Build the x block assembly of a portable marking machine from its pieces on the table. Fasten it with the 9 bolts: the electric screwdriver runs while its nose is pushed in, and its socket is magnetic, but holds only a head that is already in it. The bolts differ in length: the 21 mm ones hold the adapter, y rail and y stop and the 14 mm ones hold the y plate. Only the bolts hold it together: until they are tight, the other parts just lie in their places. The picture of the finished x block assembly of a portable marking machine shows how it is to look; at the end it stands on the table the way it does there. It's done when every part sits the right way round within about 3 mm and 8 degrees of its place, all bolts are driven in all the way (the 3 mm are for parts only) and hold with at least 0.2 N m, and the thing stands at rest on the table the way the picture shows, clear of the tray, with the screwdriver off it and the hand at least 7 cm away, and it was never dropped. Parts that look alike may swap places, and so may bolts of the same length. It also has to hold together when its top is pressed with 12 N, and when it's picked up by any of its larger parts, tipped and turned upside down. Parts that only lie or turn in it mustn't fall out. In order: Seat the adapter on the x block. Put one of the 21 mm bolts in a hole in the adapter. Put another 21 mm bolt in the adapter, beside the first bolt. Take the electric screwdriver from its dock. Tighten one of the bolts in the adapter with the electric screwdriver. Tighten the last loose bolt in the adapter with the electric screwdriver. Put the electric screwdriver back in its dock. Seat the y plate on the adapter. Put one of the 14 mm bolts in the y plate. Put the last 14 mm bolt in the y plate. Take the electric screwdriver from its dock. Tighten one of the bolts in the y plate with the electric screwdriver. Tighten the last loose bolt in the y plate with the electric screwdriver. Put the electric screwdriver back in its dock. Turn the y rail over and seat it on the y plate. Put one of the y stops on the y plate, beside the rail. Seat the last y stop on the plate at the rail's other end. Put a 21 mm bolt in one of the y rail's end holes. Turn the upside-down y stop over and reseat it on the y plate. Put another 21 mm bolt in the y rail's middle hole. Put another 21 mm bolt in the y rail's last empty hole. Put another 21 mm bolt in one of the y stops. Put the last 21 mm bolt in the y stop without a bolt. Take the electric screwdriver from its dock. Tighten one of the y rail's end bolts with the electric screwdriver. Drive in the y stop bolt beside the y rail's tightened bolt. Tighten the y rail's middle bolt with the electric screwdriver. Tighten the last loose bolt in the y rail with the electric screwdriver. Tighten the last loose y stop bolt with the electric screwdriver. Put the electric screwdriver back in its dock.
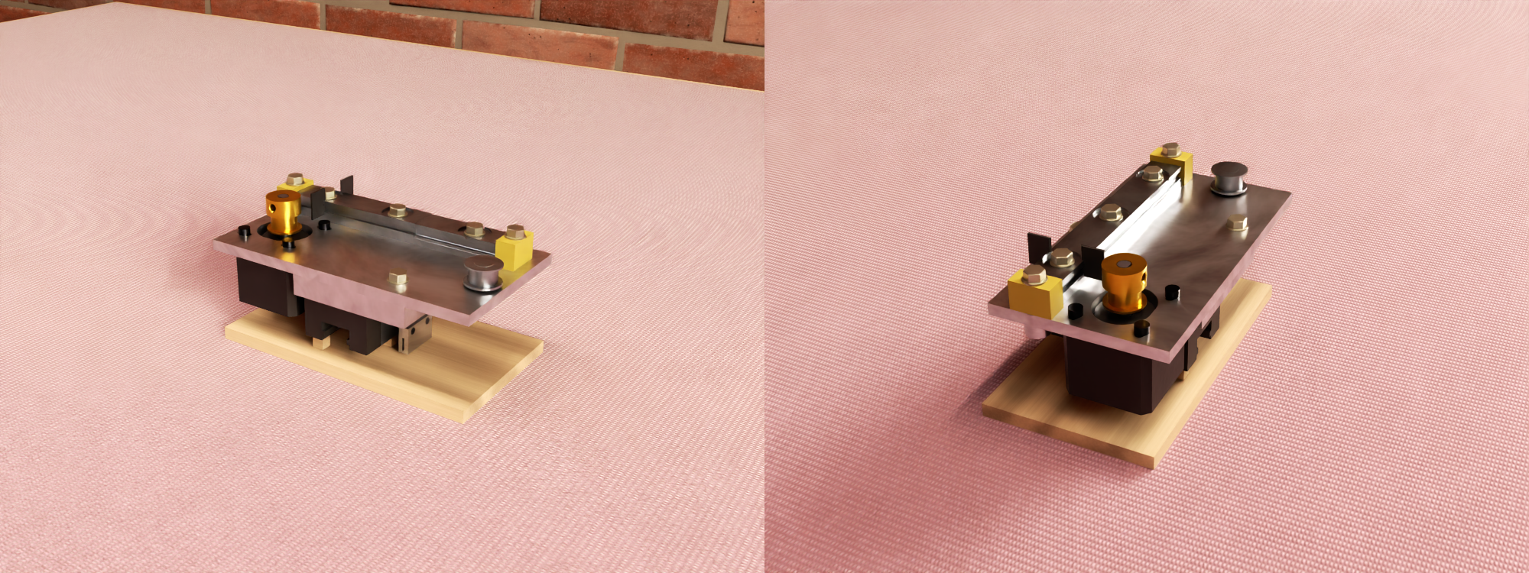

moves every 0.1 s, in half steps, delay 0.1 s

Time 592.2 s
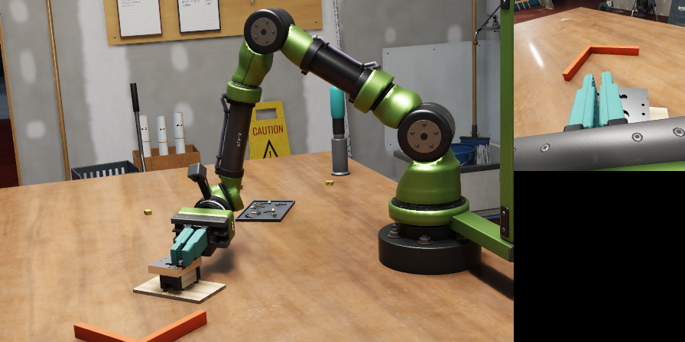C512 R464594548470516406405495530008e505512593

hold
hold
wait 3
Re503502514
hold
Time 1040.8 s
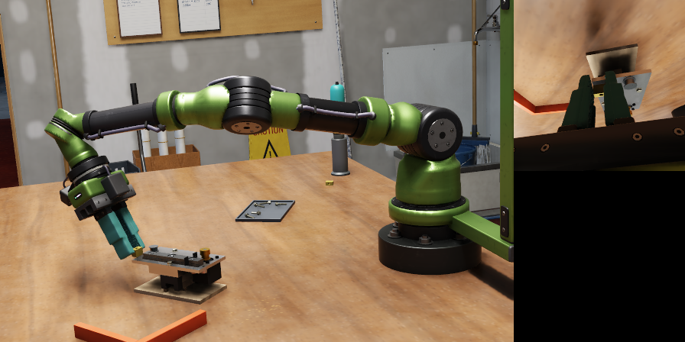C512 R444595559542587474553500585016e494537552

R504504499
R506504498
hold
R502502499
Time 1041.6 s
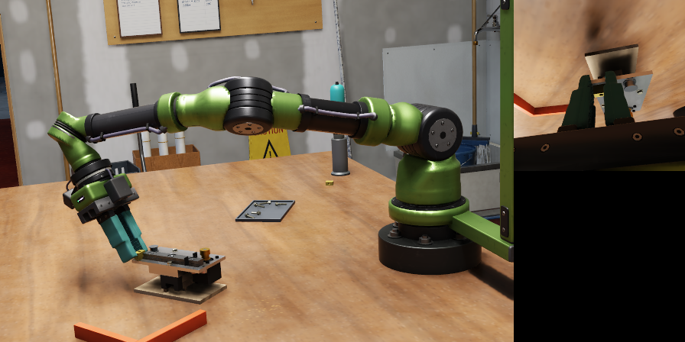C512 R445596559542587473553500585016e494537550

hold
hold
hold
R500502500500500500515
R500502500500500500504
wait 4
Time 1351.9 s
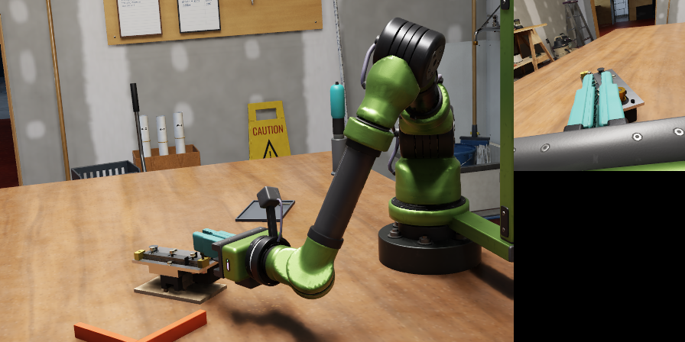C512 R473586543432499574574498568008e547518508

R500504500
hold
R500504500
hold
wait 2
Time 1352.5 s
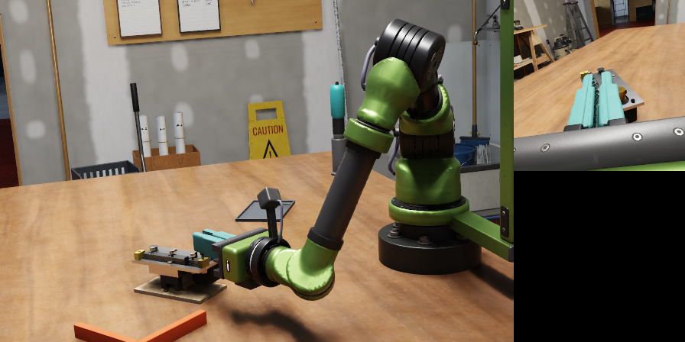C512 R473586543432498574574498568008e547518508

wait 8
R500500500
hold
R502498499
R504500499499500498500
R502502499
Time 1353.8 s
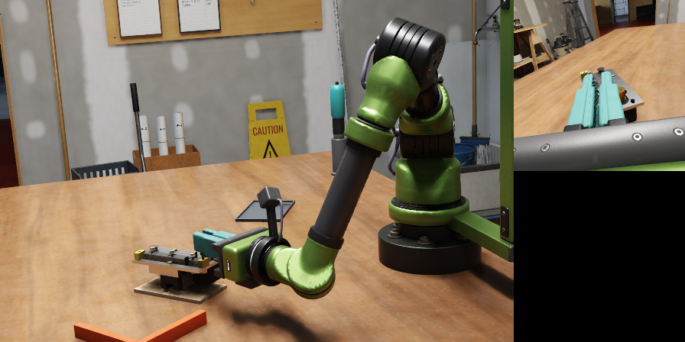C512 R473586543432499573573498568008e547518508

R500504500
hold
R500504500
hold
hold
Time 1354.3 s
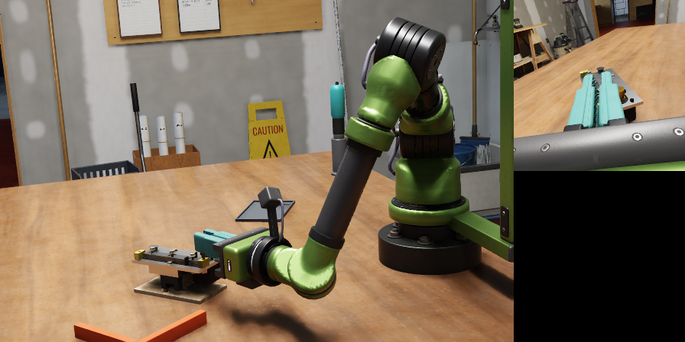C512 R473586543432499574574498568008e547518508

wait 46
R500498500
R500492500
R501482504497502499500e493476517
R500476513497504497500e485462529
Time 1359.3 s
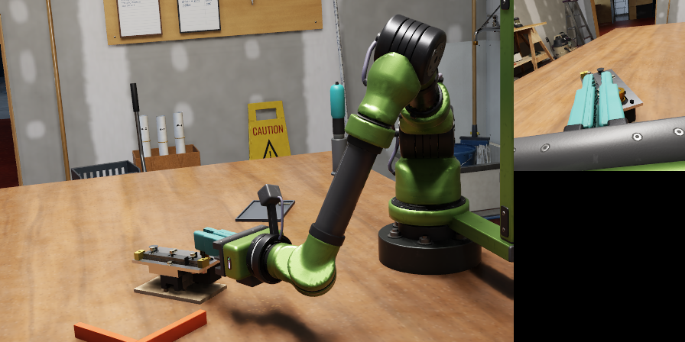C512 R473585543432500573573498568008e548517509

R501474532493508492500e478450544
R504478552489514487500e468442558
R507484572483522483500
R512494587478526480500
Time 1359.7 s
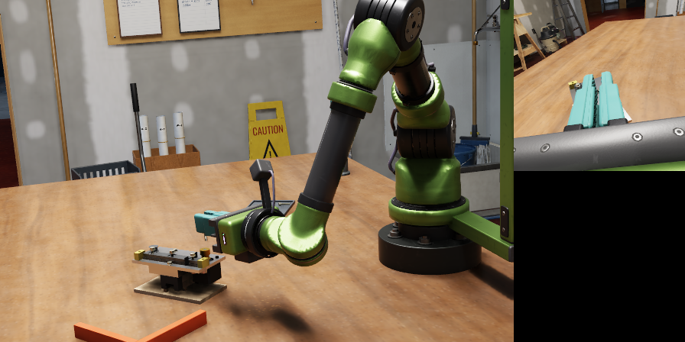C512 R474580551438509578578497562008e543507518

R515502595475528479500
R516506596473528478500
R516510598471528479500
R518512598470528481500
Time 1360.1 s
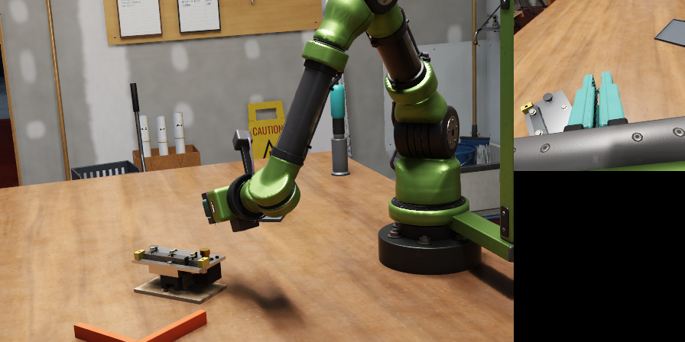C512 R477580571459533585589493546008e538495533

R517512596469526486500
R519514593469526486500
R522516592468526488500
R524518589469526490500
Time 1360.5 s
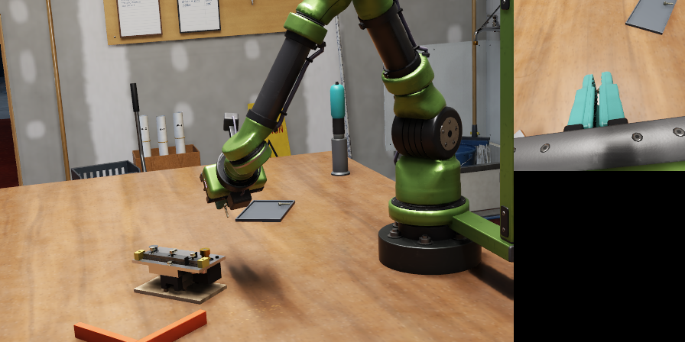C512 R481583591481556581595491529008e536488549

R525518589468524493500
R525520589468524494500
R527522588466524495500
R529524585467524497500
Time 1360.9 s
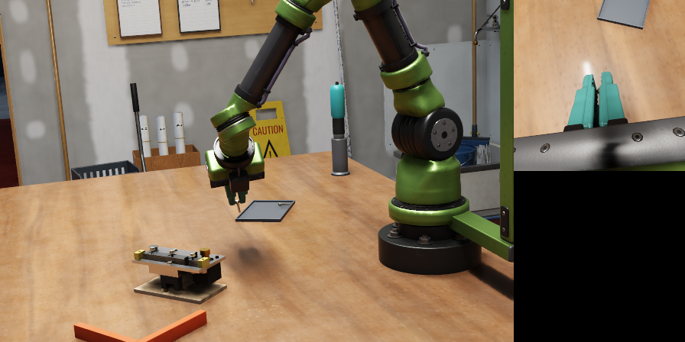C512 R486588610498574567599491513008e536485562

R530526585468522501500
R530526585467522503500
R530524585468522505500
R530524585469522507500
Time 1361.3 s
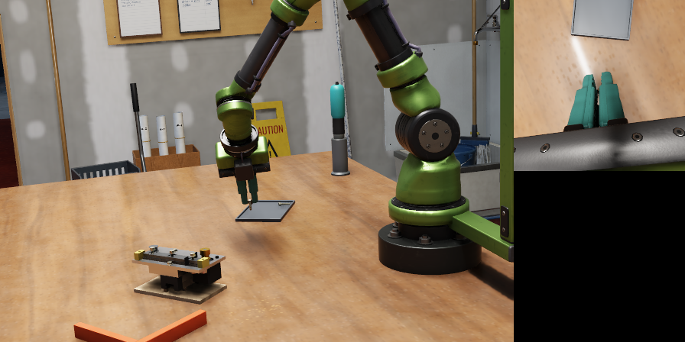C512 R492593629507589546600493498008e534485574

R531528580469522509500
R532532576471522508500
R529534568474520509500
R524536560478516510500
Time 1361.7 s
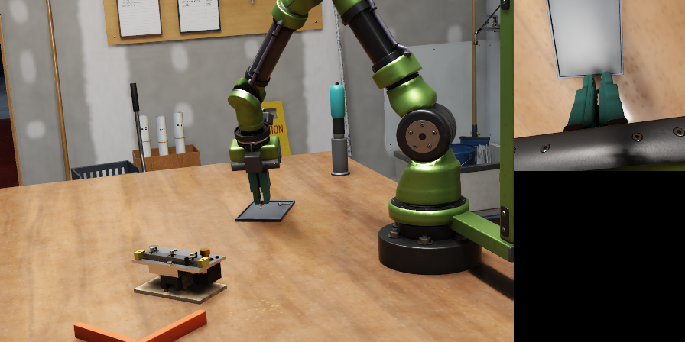C512 R498599646507597524598497483008e532488589

R516536545484512508500
R510532528489508506500
R505522513
R502514506
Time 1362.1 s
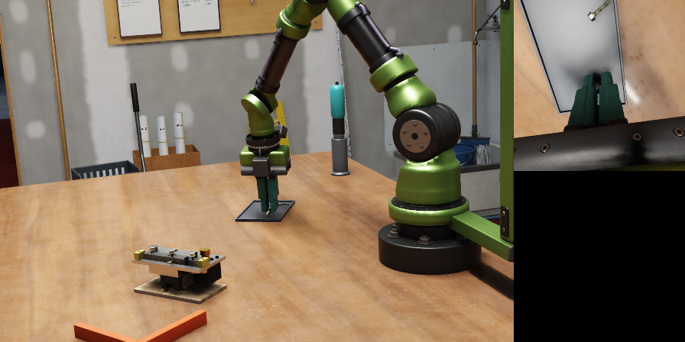C512 R501607654503599513597500475008e531493602

R501510502
R500506500
hold
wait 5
R499504498499500498515
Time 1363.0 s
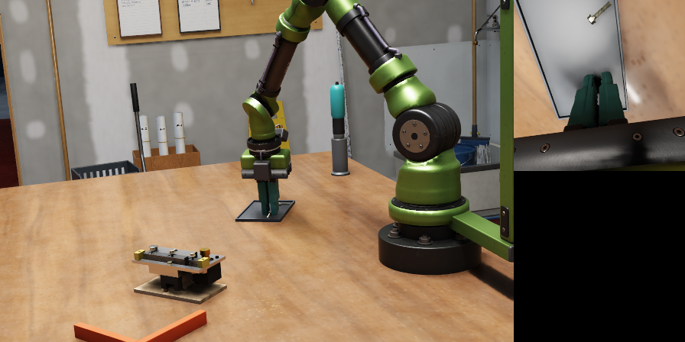C512 R501608654503599513597500475008e530494604

R499504498499500498504
hold
R502502499
hold
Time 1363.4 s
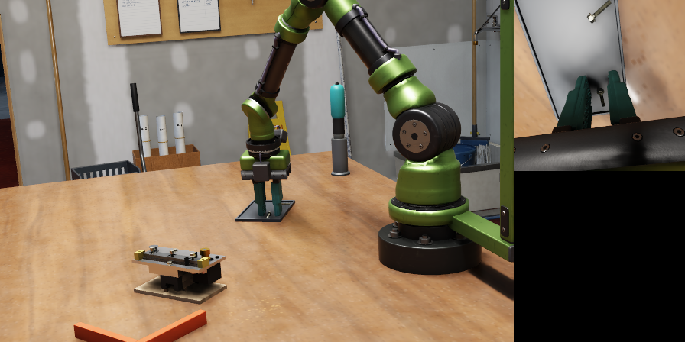C512 R501608654504599513597500475023e530494604

hold
hold
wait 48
R499496498
R497490499498500501500
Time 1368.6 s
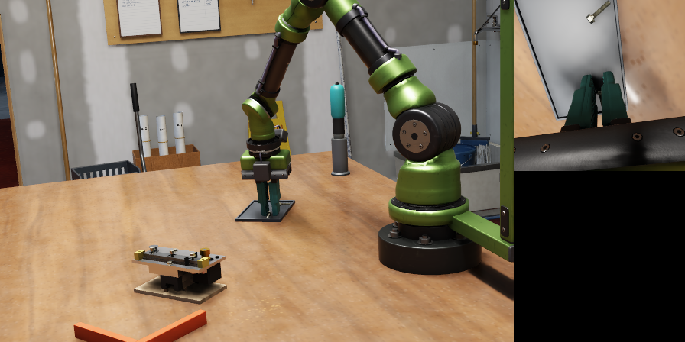C512 R501608654504599513597500475012e530494604

R495480493494500502500
R495470485491502503504
R494464477487502505500
R495464474482502504500e515486488
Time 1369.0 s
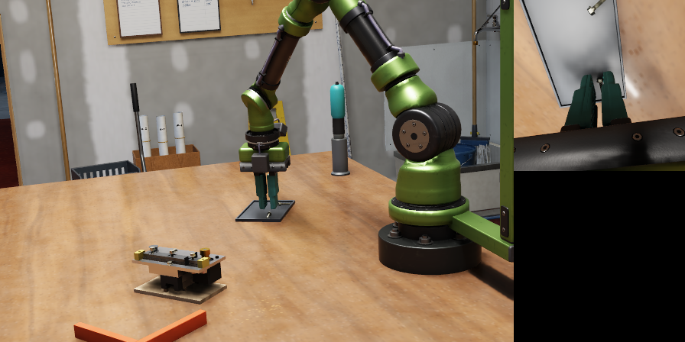C512 R500603652502600508597500475012e532492603

R496472476482502504500
R493480479487500505500
R495488485491500503500
hold
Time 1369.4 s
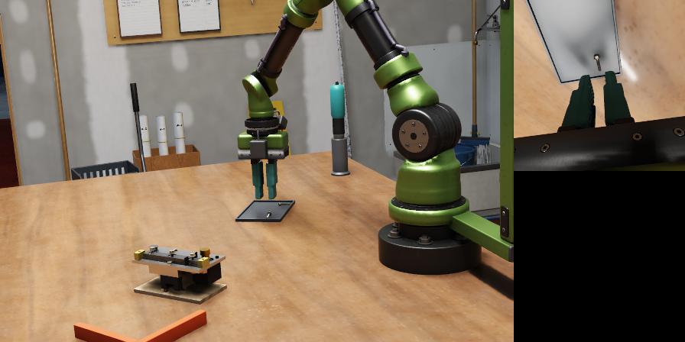C512 R499598647499600497597501474016e535490601

hold
hold
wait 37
R501504504
R503510509
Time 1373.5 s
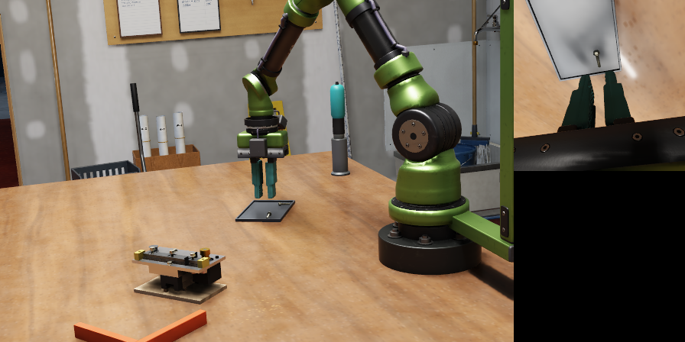C512 R499597647498600496597501474016e536490602

R506516517e486510509
R506522521
R507528525e480518516
R508530527
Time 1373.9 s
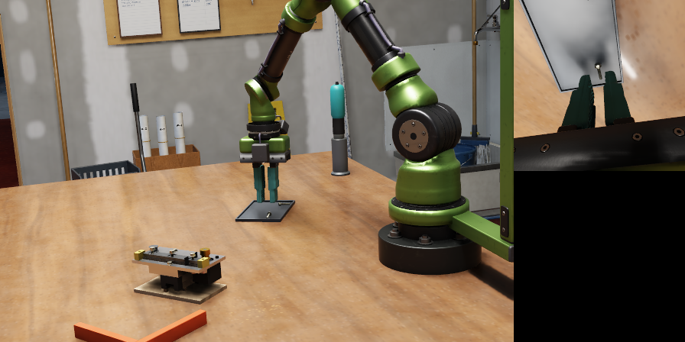C512 R500601650498600496597500474016e534492604

R506528521
R503526514
R503522508
R501516502
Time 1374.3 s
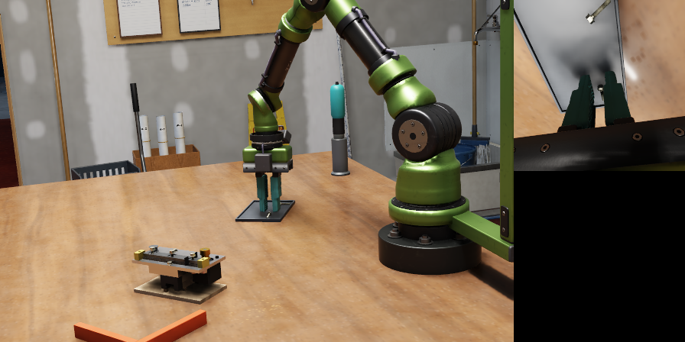C512 R501607654499600496597500474016e531496608

R500510500
R498506501
R500504500
R500504500500500500483
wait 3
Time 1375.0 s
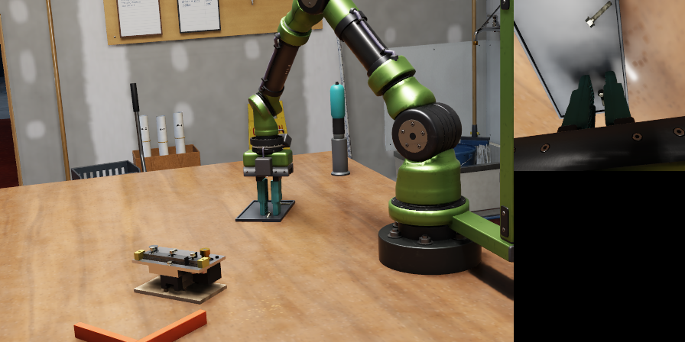C512 R501609655499600496596500474016e530497609

hold
hold
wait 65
R499500498
R499492498
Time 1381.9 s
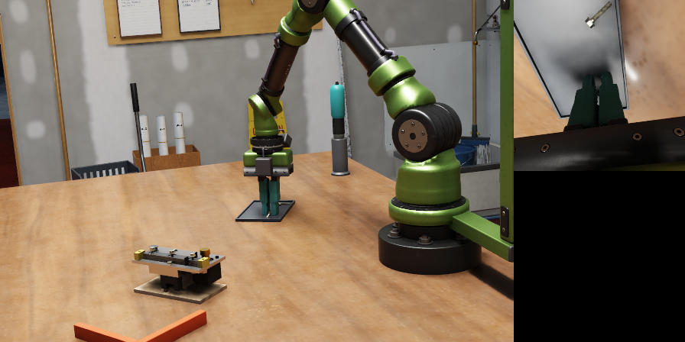C512 R501609655499600496596500474008e530497609

R499478496502498499500
R498464488506496498500
R495456474511492494500
R491454457516488492500
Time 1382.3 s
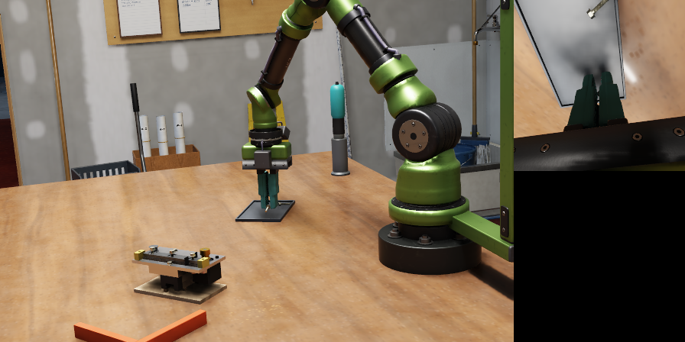C512 R500603653499600499597500476008e531494606

R487454441523482492500
R484460427530478489500
R483468417535476490500
R483470412535474492500
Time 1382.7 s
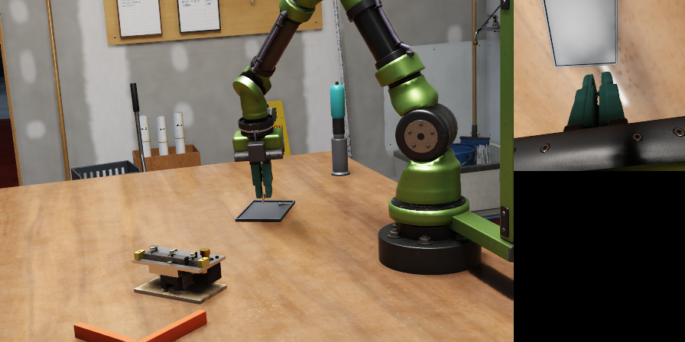C512 R498594639505598518599497489008e535486590

R485470412536474493500
R485472410537474497500
R486474409539474501500
R488474409537474504500
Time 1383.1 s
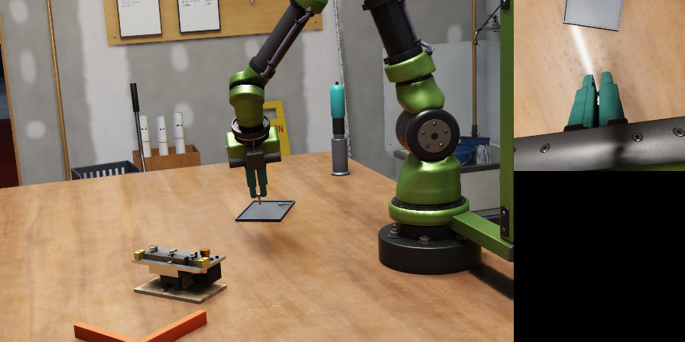C512 R495588620502589545600494508008e543481575

R490476408538474505500
R492478407537472508500
R492480407538472510500
R491484405536472512500
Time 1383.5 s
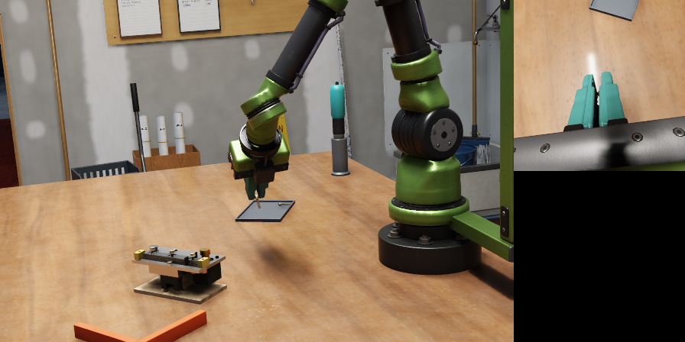C512 R494583600487573567596494526008e549480568

R493488403536470517500
R494488400535470519500
R496490401533470522500
R496492401532468525500
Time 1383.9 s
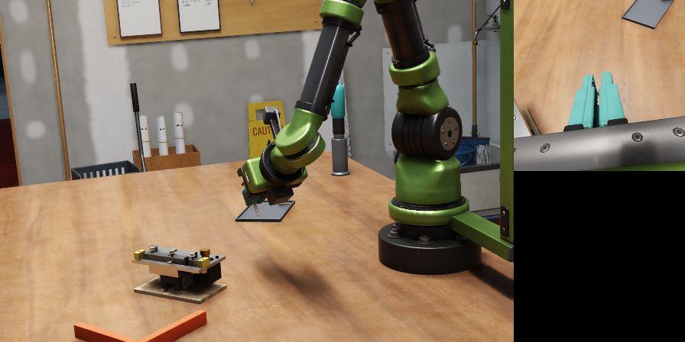C512 R493580579463550578589496545008e546483556

R498496405530468525500
R501498415528472524500
R503500431522478520500
R504502452514484514500
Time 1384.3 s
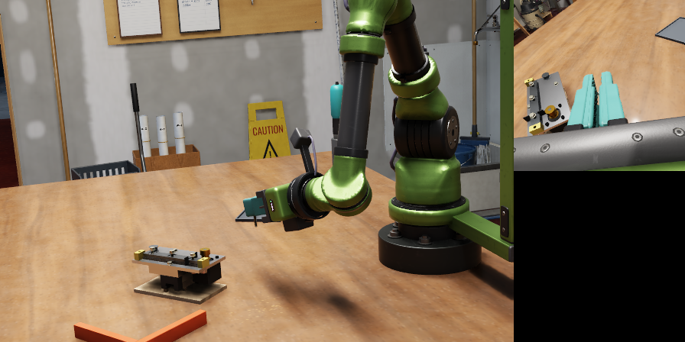C512 R493579561439524575578499563008e544490538

R502502471507490508500
R500502487
R499502496501498502500
R501500502
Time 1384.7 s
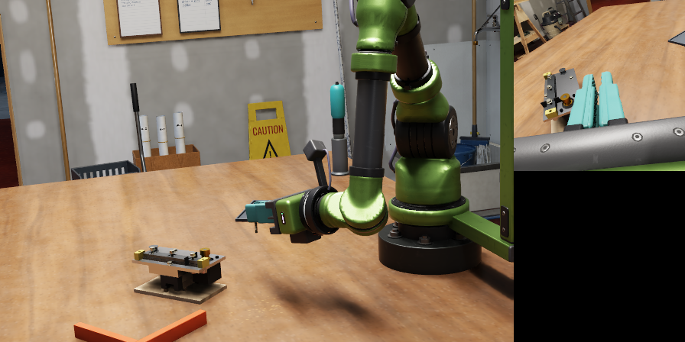C512 R493580555433517572574500568008e544495530

hold
R500500500
hold
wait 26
R495500498
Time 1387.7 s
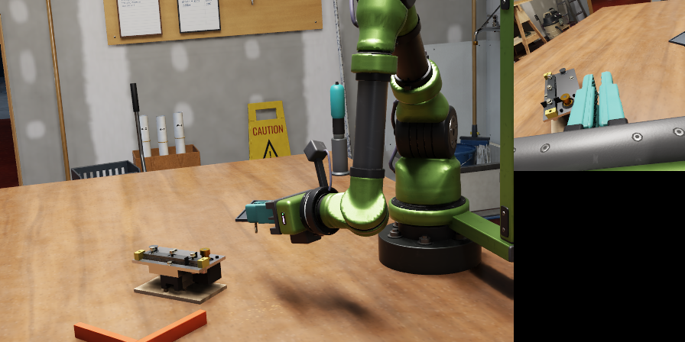C512 R493580555433517572573501568008e544495530

R487502494
R474504486
R461506480
R451508475
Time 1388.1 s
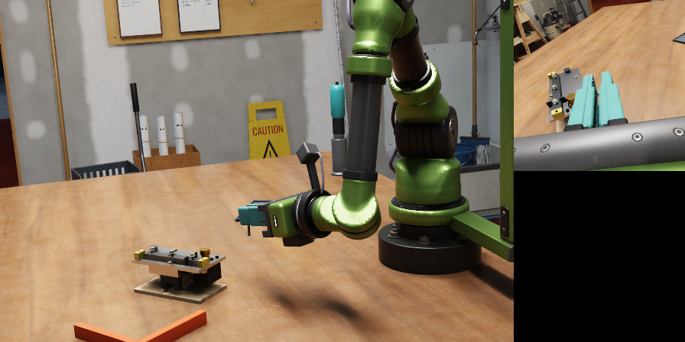C512 R489580553433517572574501568008e543496529

R446510473
R446510473
R450512473
R458510479
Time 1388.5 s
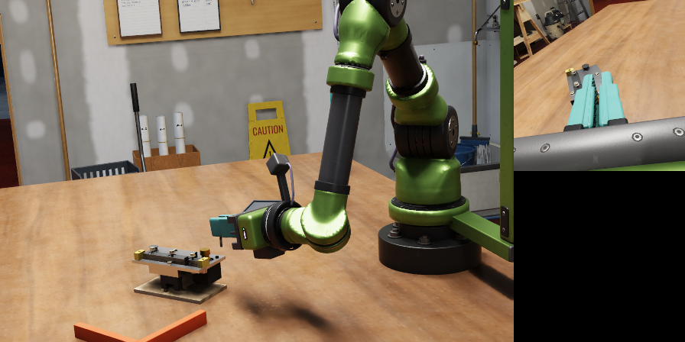C512 R478582547433517572574501568008e539500526

R469508484
R481506490
R492506495
hold
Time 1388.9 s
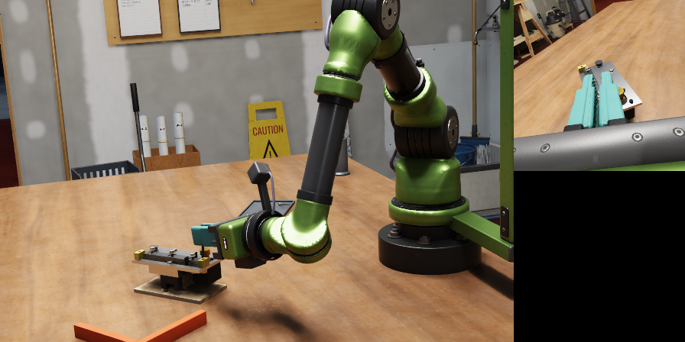C512 R472584544433517572573501568008e536504524

hold
R500500500
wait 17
R502500499
hold
R502502499
R500502500
